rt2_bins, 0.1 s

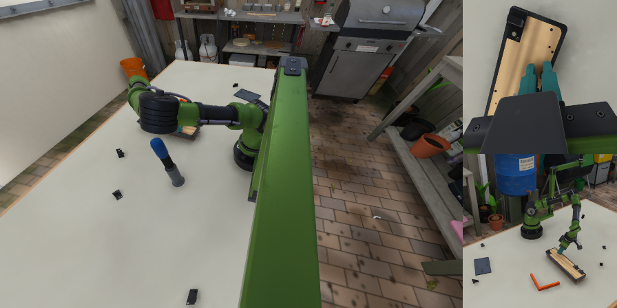R 351 -37 62, -34 -15 -93, -40 92 0, 11. Camera -3 427 540, 14 -60 -78, -97 -23 0

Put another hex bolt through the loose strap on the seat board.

0 129 128 128 123 141 128 225
